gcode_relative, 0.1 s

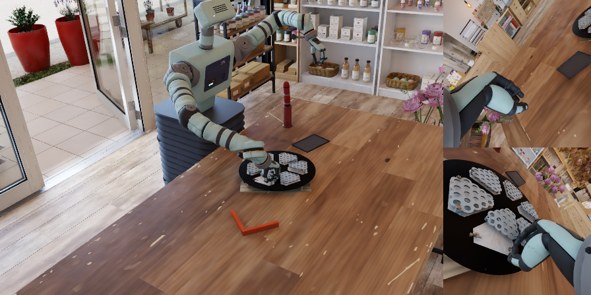R 612 -327 40, -1 -3 -100, 30 95 -3, 0, tips 15 31 90, 16 45 92, 6 38 54. L 469 333 295, 0 0 -100, -98 18 0, 10, tips 13 -27 105, 18 -51 105, 3 -50 105. Base. Camera 1396 -1573 1007, -55 68 -48, 80 60 -7

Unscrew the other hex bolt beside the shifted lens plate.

T1 G91 G1 X0.0 Y0.0 Z0.0 A0.0 B0.0 C0.0 S0.2
T1 M100 (thumb) -0.2 -1.5 1.0
T1 M100 (index) -0.4 2.0 1.1
T2 G91 G1 X0.0 Y0.0 Z0.0 A0.0 B0.0 C0.0 S10.2
